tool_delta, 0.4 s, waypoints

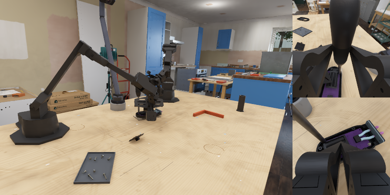R 13 292 918, -11 69 72, 99 0 15, 0. L -36 161 935, -79 38 -49, -52 2 85, 32. Camera 337, 1 23 97, 100 -4 0

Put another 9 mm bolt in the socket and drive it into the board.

R500500500500500500500 L498497496500504497495
